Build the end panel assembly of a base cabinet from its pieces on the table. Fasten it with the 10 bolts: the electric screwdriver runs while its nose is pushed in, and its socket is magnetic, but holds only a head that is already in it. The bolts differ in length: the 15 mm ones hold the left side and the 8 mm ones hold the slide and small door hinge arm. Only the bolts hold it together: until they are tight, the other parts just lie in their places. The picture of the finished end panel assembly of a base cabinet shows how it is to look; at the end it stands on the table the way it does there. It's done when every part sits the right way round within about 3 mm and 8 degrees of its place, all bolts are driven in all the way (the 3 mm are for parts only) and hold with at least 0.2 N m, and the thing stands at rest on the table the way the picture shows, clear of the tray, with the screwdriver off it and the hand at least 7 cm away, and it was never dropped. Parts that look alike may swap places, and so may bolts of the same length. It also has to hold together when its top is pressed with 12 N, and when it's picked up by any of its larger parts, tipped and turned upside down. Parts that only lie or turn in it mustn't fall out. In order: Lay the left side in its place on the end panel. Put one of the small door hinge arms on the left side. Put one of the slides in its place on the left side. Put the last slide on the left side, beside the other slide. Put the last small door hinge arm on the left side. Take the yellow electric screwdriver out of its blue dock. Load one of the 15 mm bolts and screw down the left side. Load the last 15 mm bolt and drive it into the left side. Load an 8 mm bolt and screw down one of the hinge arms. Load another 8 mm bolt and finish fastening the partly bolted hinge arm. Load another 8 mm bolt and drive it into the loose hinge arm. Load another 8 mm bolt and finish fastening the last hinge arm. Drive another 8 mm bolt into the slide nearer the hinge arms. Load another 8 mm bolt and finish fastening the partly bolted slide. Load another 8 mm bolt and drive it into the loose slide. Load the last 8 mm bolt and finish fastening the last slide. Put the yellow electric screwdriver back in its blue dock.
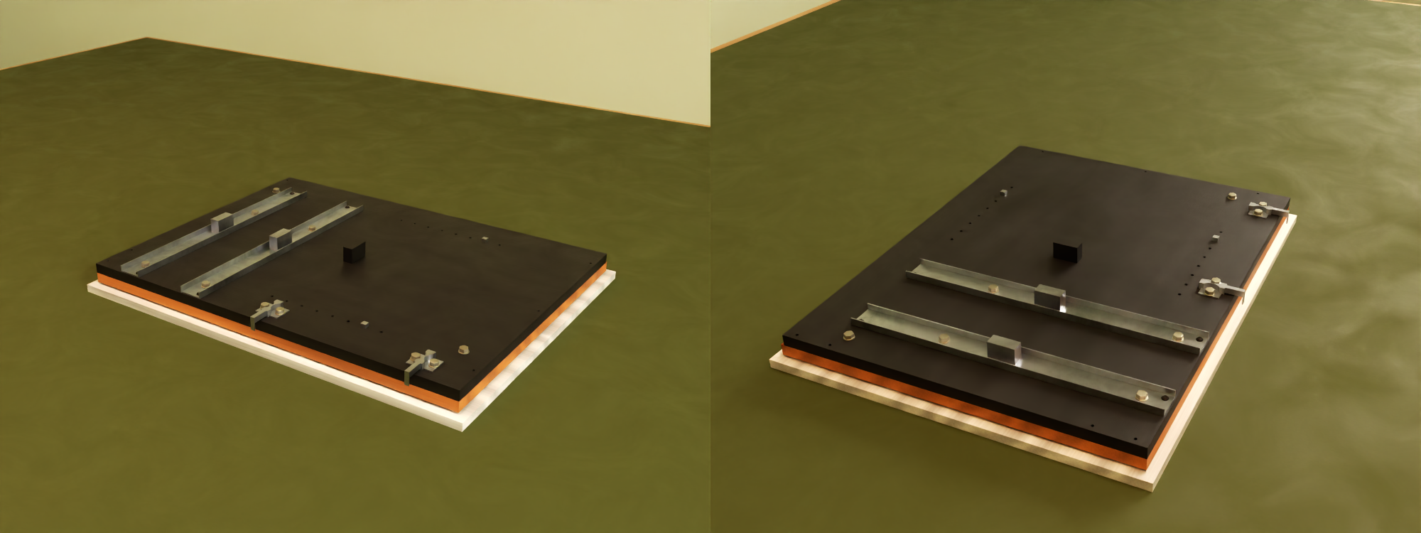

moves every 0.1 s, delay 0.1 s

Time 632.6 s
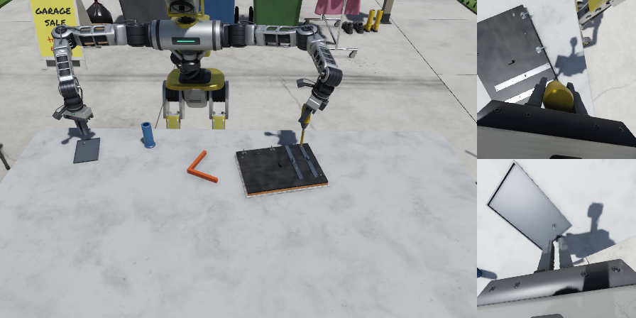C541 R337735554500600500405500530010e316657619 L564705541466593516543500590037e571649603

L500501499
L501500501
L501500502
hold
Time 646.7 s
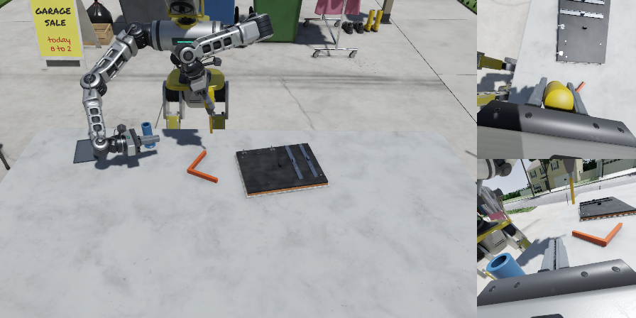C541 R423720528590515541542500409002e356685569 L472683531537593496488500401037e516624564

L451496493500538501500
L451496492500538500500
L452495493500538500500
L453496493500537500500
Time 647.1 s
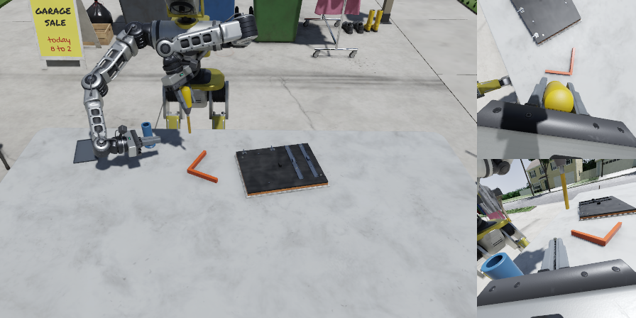C541 R424721528590515541542500409002e356686569 L453682527530593478441500419037e506624563

L454497493500535501500
L457499494500527501500
L462501496500517500500
L467501497500508500500
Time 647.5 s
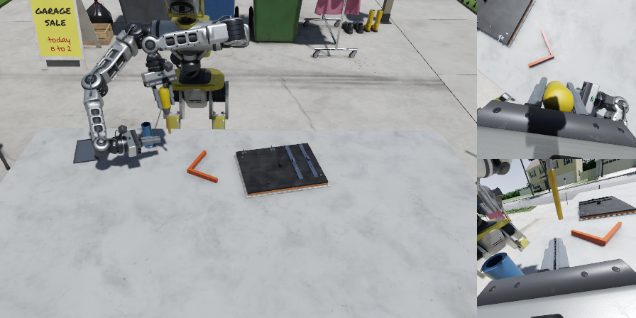C541 R424721528590515541542500409002e356685569 L433681525517593467411500454037e495626562

L473501497
L483500498
L492500500
L498500500
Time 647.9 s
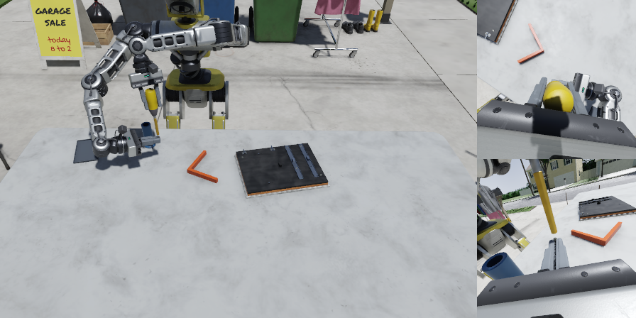C541 R423721528590515541542500409002e356685569 L423682524516593467409500458037e485629562

hold
L500499500
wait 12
L500501501
L501503502
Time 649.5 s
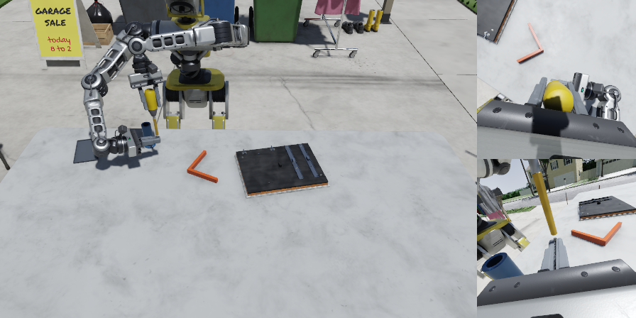C541 R424721528590515541542500409002e356685569 L423682524516593466409500458037e484629563

L503504503
L503505503500501500500e504498500
L502506502
R500499500 L501505502
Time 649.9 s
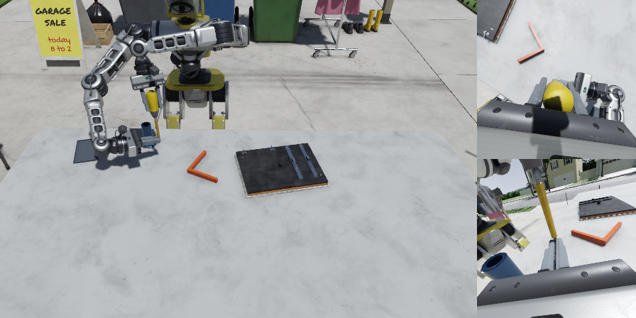C541 R424721528590515541542500409002e356686569 L424685525515593466409500459037e485629562

L500504501
L500504502
L500506501
L501507501
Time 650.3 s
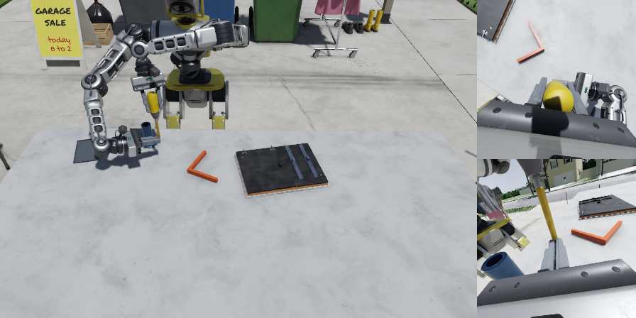C541 R423721528590516541542501409002e356685569 L424686525515593466409500459037e486629562

hold
L500505501
hold
hold
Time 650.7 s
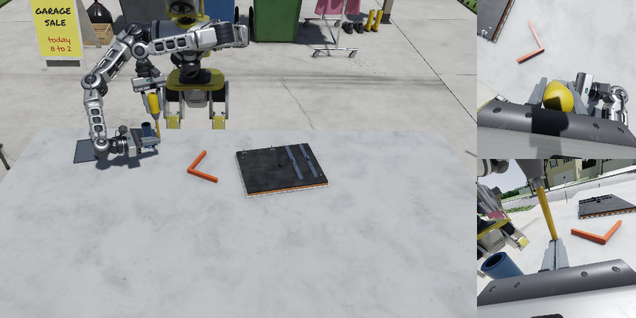C541 R423721528590516541542501409001e356685569 L424687525515593466409500458037e486629562

hold
hold
hold
hold
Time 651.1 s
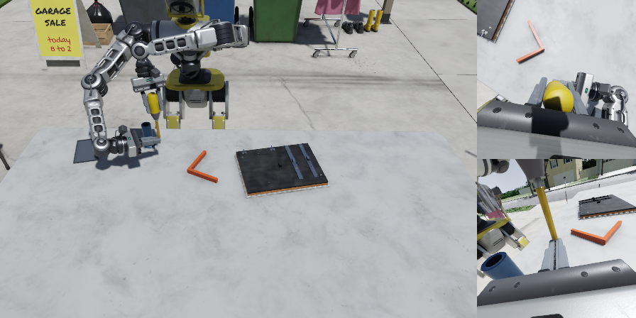C541 R424721528590516541542500409001e356685569 L424687525515593466409500458037e486629562

hold
hold
hold
hold
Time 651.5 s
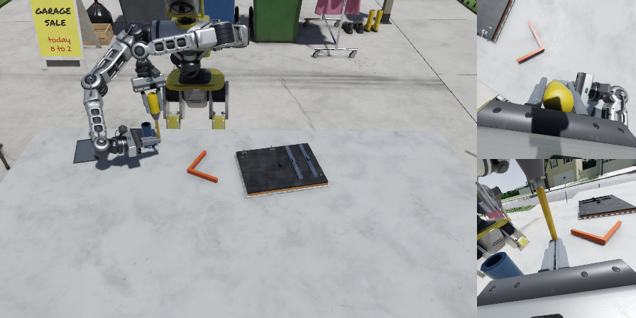C541 R424721528590516541542500409001e356685569 L424687525515593466409500458037e486629562

hold
hold
hold
hold
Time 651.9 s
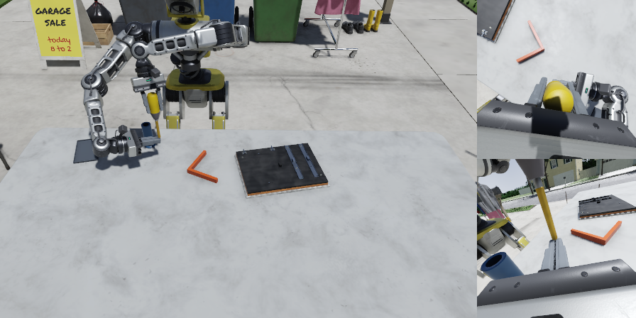C541 R424721528590516541542500409001e356685569 L424687525515593466409500458037e486629562

hold
hold
hold
hold
